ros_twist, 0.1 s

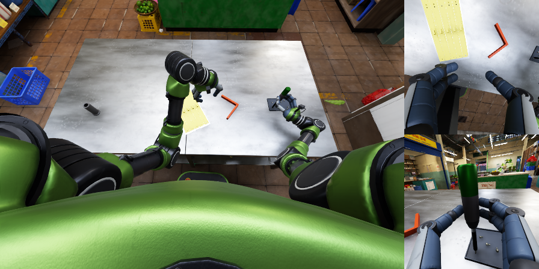R 616 -435 884, 94 35 2, 35 -94 0, 23, tips 0 -21 144, 12 19 145, -12 19 145. L 480 0 1047, 18 -7 -98, 26 -96 12, 50, tips 0 34 145, 12 -33 146, -12 -33 146. Base. Camera 90 1 1577, 36 2 -93, 6 -100 0

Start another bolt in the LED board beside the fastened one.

right_twist: {linear: {x: -0.009, y: -0.001, z: -0.003}, angular: {x: 0.00, y: 0.00, z: 0.00}}
right_gripper: {position: 0.009}
right_thumb: {thumb_x: 0.000, thumb_y: 0.000, thumb_z: 0.000}
right_index: {index_x: 0.000, index_y: 0.000, index_z: 0.000}
right_middle: {middle_x: 0.000, middle_y: 0.000, middle_z: 0.000}
left_twist: {linear: {x: 0.000, y: 0.000, z: 0.000}, angular: {x: 0.00, y: 0.00, z: 0.00}}
left_gripper: {position: 0.050}
left_thumb: {thumb_x: 0.000, thumb_y: 0.000, thumb_z: 0.000}
left_index: {index_x: 0.000, index_y: 0.000, index_z: 0.000}
left_middle: {middle_x: 0.000, middle_y: 0.000, middle_z: 0.000}
cmd_vel: {linear: {x: 0.000, y: 0.000}, angular: {z: 0.00}}
